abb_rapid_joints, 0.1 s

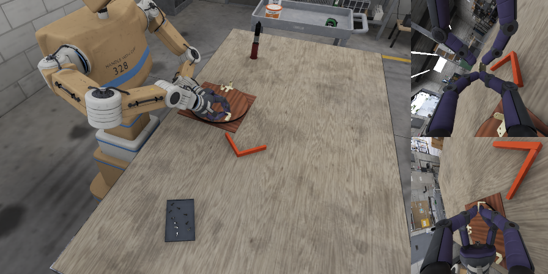R joints 98 28 -105 98 -27 -11 -82, 532 -20 138, 47 64 -61, -30 -54 -79, 8, tips 0 -13 145, 0 12 146. L joints 45 13 -89 96 55 -40 61, 538 11 118, 94 -33 -8, -25 -51 -82, 0, tips 0 6 146, 0 -7 146. Torso joints 401. Base. Camera 761 -808 824, -25 65 -71, 93 37 1
T_ROB_R: MoveAbsJ [98.2,27.8,-104.6,97.8,-26.9,-10.8,-82.4], vmax, fine, tool0;
T_ROB_R: g_MoveTo 8.0;
T_ROB_R: Set_thumb [0.0,-13.0,144.9];
T_ROB_R: Set_index [0.0,11.6,146.4];
T_ROB_L: MoveAbsJ [45.3,13.4,-88.7,95.9,55.4,-39.7,61.1], vmax, fine, tool0;
T_ROB_L: g_MoveTo 0.0;
T_ROB_L: Set_thumb [0.0,5.9,145.7];
T_ROB_L: Set_index [0.0,-6.7,146.2];
Set_torso [401.1];
Set_base [0.0,0.0,0.0];

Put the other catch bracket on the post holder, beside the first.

T_ROB_R: MoveAbsJ [100.6,32.0,-103.8,103.2,-28.9,-10.9,-80.9], vmax, fine, tool0;
T_ROB_R: g_MoveTo 9.7;
T_ROB_R: Set_thumb [0.0,-14.0,145.9];
T_ROB_R: Set_index [0.0,12.5,146.4];
T_ROB_L: MoveAbsJ [45.4,14.0,-89.1,96.0,55.2,-39.0,60.8], vmax, fine, tool0;
T_ROB_L: Set_thumb [0.0,-4.5,140.9];
T_ROB_L: Set_index [0.0,8.4,139.2];
Set_base [0.0,0.2,0.0];
